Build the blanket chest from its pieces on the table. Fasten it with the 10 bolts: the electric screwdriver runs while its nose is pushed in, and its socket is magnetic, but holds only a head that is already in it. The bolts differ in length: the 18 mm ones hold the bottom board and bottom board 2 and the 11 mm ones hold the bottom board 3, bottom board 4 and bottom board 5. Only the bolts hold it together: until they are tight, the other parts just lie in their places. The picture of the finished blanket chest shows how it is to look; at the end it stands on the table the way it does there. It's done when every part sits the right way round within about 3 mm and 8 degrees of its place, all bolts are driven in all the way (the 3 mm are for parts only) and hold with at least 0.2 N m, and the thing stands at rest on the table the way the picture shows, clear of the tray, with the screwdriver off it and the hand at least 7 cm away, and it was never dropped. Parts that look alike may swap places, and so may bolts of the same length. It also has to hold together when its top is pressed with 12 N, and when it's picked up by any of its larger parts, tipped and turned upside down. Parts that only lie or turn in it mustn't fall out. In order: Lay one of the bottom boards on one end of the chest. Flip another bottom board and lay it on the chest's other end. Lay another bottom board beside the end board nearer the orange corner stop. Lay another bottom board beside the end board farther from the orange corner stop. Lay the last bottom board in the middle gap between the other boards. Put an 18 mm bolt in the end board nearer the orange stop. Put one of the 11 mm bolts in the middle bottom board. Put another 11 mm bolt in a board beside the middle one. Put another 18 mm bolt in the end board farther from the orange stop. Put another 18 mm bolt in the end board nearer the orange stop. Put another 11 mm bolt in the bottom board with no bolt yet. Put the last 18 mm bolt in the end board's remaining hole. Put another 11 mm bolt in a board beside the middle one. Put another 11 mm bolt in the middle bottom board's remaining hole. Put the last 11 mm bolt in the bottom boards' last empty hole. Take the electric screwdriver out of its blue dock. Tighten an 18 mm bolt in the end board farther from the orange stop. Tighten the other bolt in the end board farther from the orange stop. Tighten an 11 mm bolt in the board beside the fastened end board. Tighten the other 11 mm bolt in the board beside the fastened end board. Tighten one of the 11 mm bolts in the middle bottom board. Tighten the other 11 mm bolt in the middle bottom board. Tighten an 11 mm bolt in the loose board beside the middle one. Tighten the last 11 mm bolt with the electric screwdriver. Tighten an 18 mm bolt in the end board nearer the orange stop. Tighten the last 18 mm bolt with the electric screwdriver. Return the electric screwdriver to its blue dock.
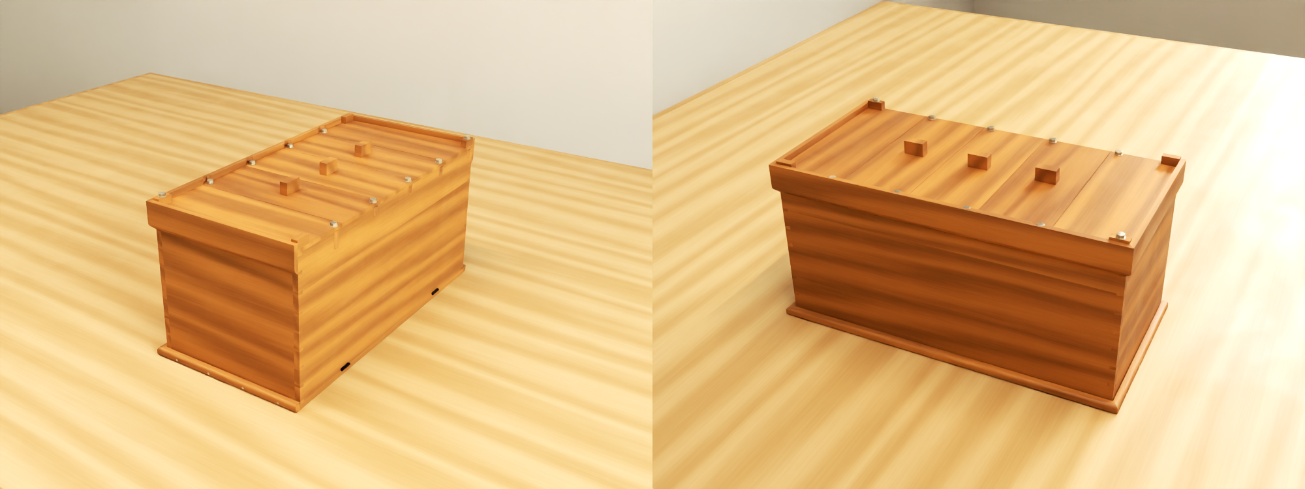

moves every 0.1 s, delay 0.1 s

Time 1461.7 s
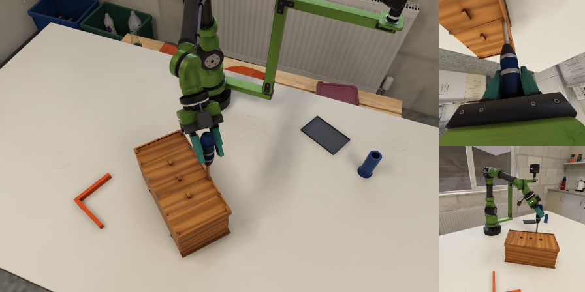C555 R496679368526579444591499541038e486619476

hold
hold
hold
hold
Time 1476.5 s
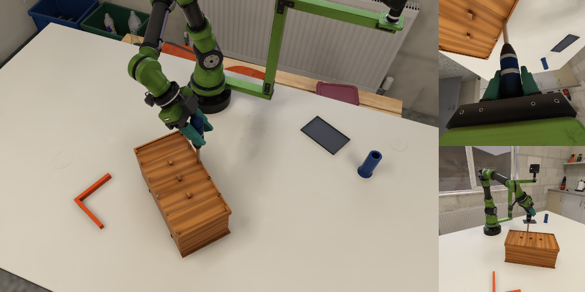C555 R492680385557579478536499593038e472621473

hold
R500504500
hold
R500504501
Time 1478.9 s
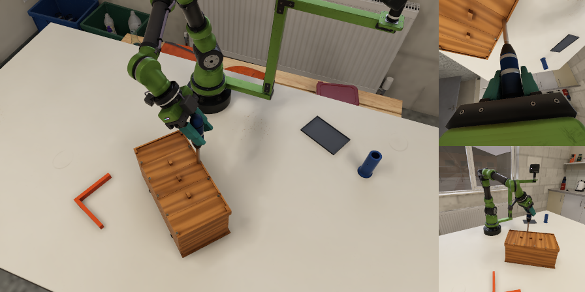C555 R491679385558579479536499593038e472621473

hold
hold
hold
hold
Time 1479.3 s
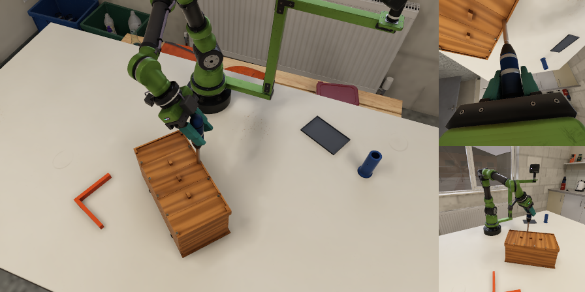C555 R491679385558579479536499593038e472621473

hold
hold
hold
R500501500
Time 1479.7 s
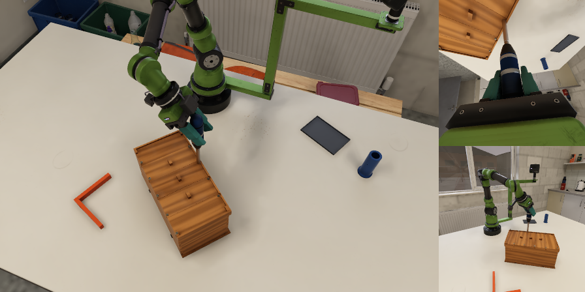C555 R491679385558579479536499593038e472621473

R499499500
R497499499501500498500
R494499497503500495500
R489499495505500491500
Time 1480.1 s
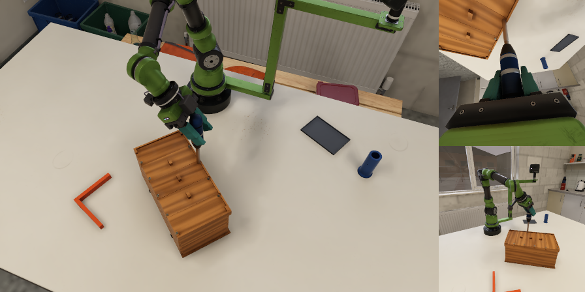C555 R491679384559578479536498593038e471622472

R485499493507500488500
R484501491508500486500
R484502491508501486500
R485503492507501488500
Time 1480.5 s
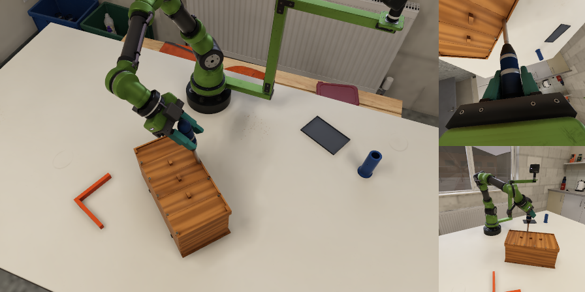C555 R485679381571569486534484593038e457628465

R488503494506500489500
R492501496504500493500
R497498498502500497500
R501493501500500500500
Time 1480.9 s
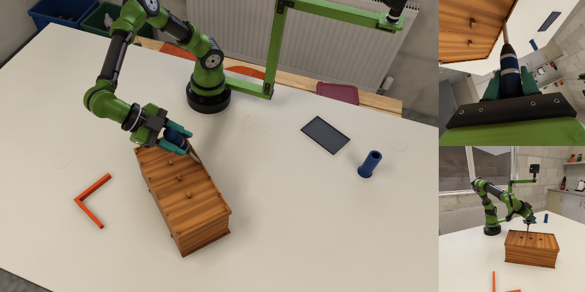C555 R480680378581558492530471591038e448636459

R502489502499500502500
R502488500499501502500
R497493495499502503500
R492494488498504506500
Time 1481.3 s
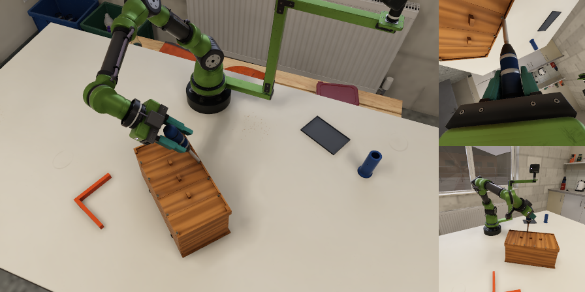C555 R480677378580560490532472591038e450634460

R487494481497506509500
R482494475495509513500
R478495470494511515500
R478496472494511514500
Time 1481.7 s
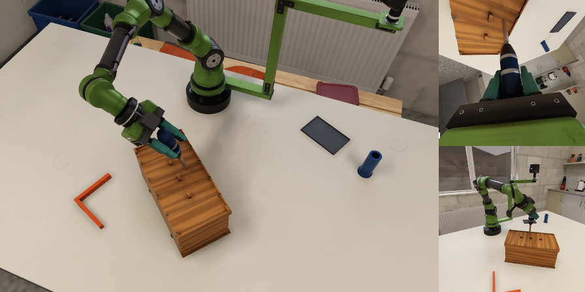C555 R475674371569569481543481588038e453634458

R481497476494510512500
R487498483496507508500
R492500490498504505500
R496501495499502503500
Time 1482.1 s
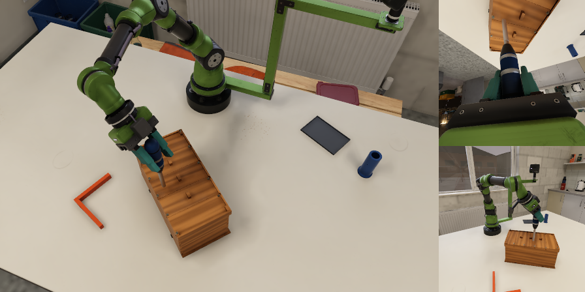C555 R467673360553578466557497582038e456633455

R498500498499501501500
R500499500
hold
hold
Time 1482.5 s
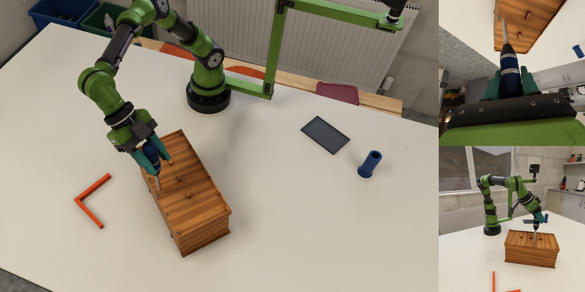C555 R466674359550579464559499581038e456633455

hold
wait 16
R499500500
R498502499
R498504498
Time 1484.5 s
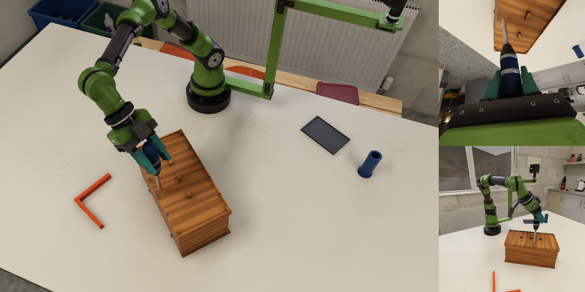C555 R466674359550579464558499581038e456633455

R498504497
R498504498
R497504498
R497504498
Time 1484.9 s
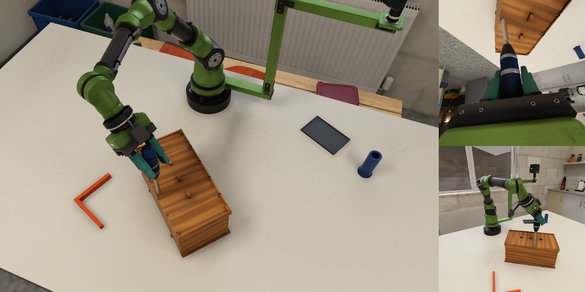C555 R465676358550579464558499581038e455634454

R498503497
R498503498
R499503499
hold
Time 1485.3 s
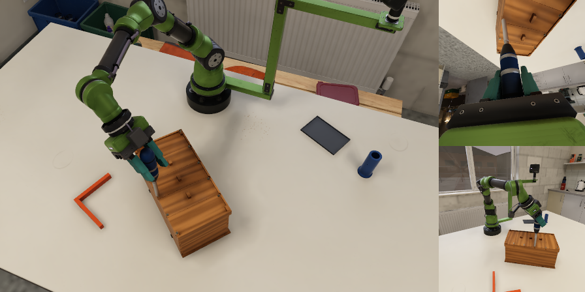C555 R464677357551579464558499581038e454635453

hold
R500502499
R501503499
R501502499
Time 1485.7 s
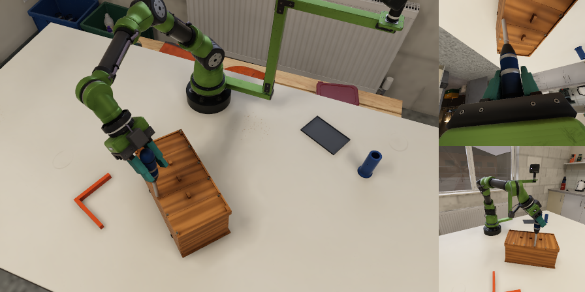C555 R464678356550579464559499581038e454635452

hold
hold
R499501501
hold
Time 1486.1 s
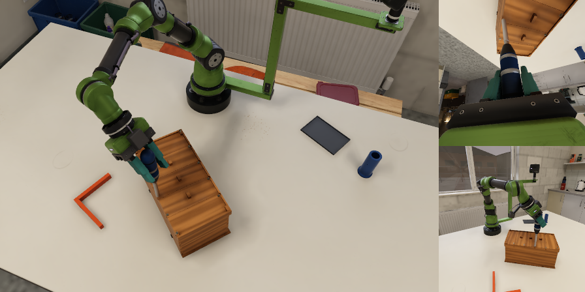C555 R465678356550579464558499581038e454635452

hold
R500502500
R501502499
hold
R500502499
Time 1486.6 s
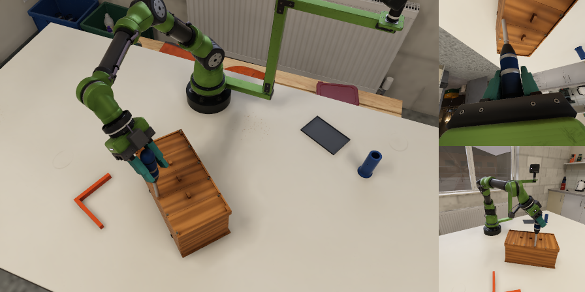C555 R465678356550579464559499581038e454635452

R500503499
R500504499
R500505500
hold
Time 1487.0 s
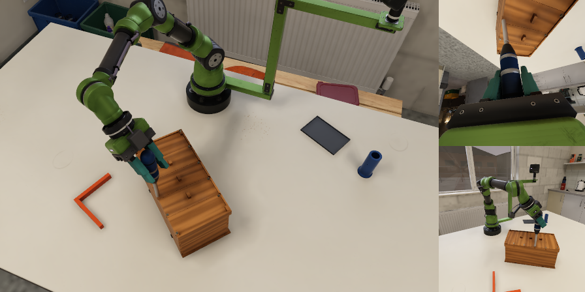C555 R465678356550579465559499581038e454636452

hold
R500504499
hold
R500504500
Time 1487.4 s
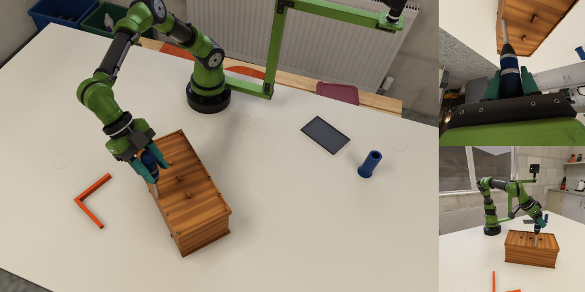C555 R465679356550579464559499581038e454635452

hold
hold
R500504500
hold
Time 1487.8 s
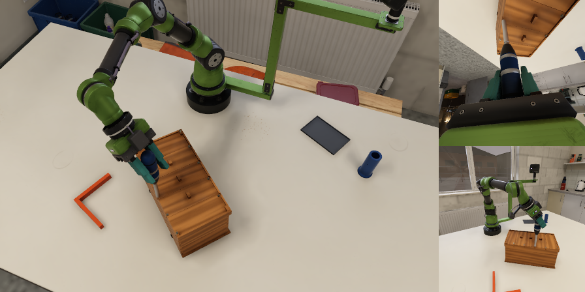C555 R465679356550579464559499581038e454635452

hold
hold
hold
R500504500
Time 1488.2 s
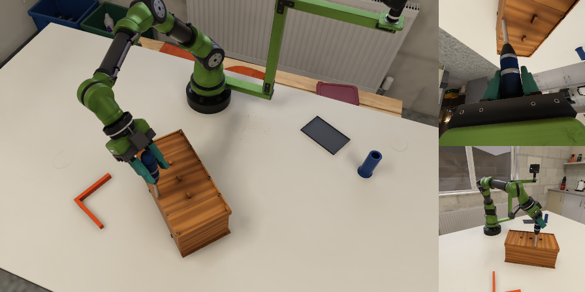C555 R465679356550579464558499581038e454635452

hold
hold
hold
R500504500
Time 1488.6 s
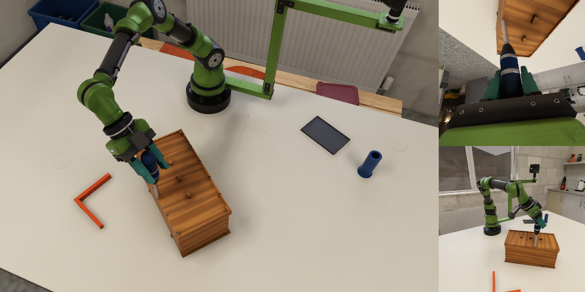C555 R465679356550579464558500581038e454635452

hold
hold
R500504500
hold
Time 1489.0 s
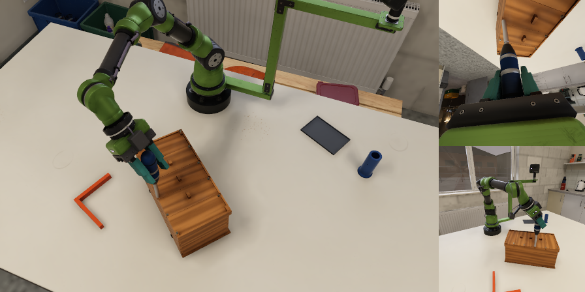C555 R465679356550579464559500581038e454635452

hold
R500504500
hold
hold
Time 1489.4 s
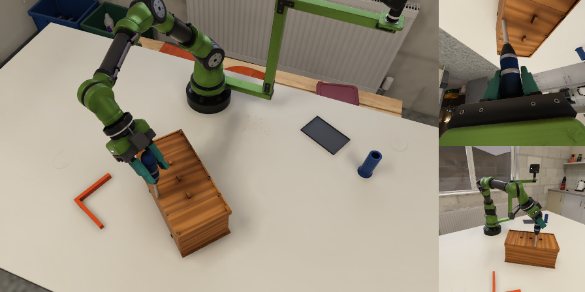C555 R465679356550579464559500581038e454635452

R500504500
hold
hold
R500504500
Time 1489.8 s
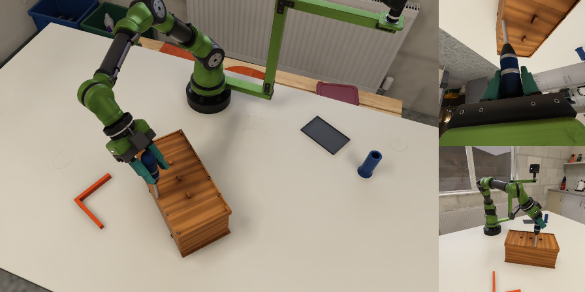C555 R465680356550579464559500581038e454635452

hold
hold
R499504500
hold
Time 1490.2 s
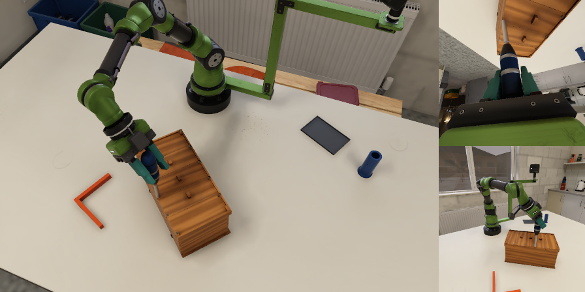C555 R465680356550579464559499581038e454635452

hold
R500504500
hold
hold
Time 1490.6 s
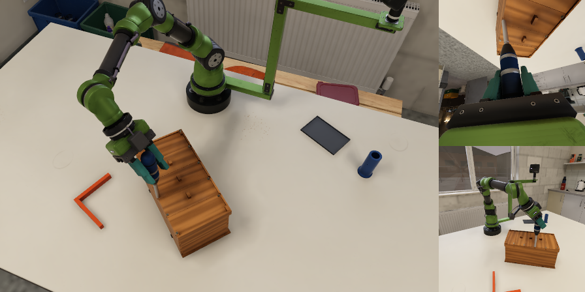C555 R465680356551578464558499582038e454636452

R500504500
hold
hold
hold
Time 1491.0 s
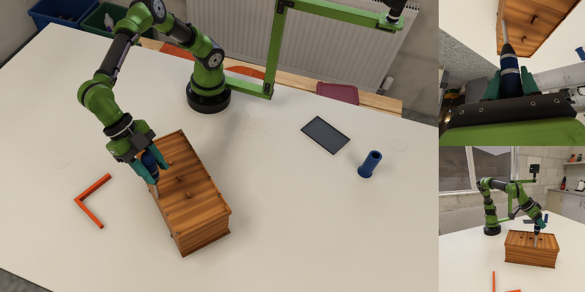C555 R465680356551578464558499581038e454636452

R500505500
hold
hold
hold
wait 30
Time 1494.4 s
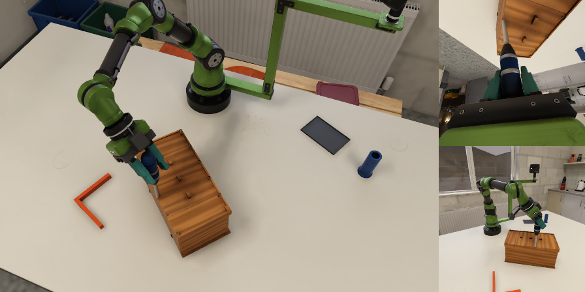C555 R465680356550578464559500581038e454635452

hold
hold
hold
hold
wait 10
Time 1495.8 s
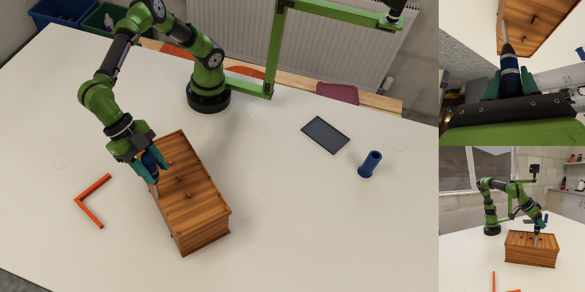C555 R465680356550578464559500581038e454635452

hold
hold
hold
hold
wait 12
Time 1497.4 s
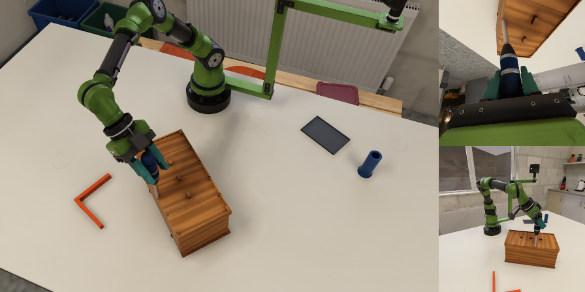C555 R465680356550578464559500581038e454635452

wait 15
R500503500
R500500500
R499499501500500499500
R496499503498500497500
R492499505496500494500
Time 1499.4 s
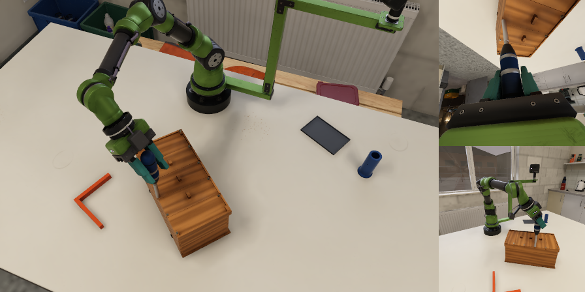C555 R464679356551578464559499581038e454635453

R487499508494500490500
R484500510493500487500
R484502510492500487500
R485503509493500488500
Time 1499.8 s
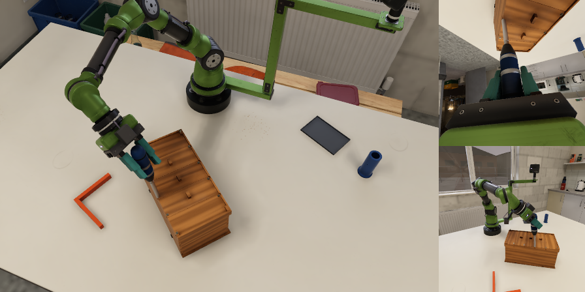C555 R459678359562566457558498581038e447637458

R487503508494500490500
R490502506495500492500
R494501504498500496500
R499497501
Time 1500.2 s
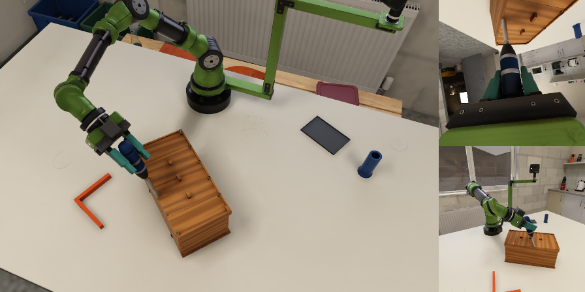C555 R453679363572550451558496581038e440641463

R502493499502500502500
R504489499503500504500
R505489502502499504500
R504492506504500506500
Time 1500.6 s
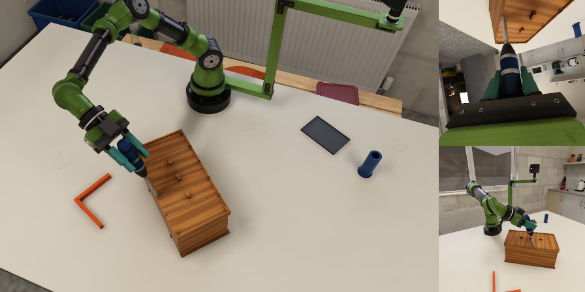C555 R454677363570552452558496581038e441640463

R506493511506500510500
R509493515508500514500
R509494516510500515500
R508496514509500514500
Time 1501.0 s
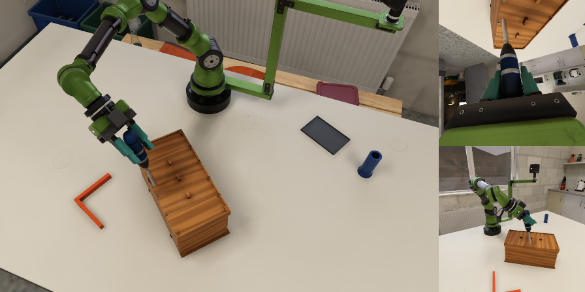C555 R457674367562566457559498581038e449633465

R505498510506500510500
R503500506503500505500
hold
hold
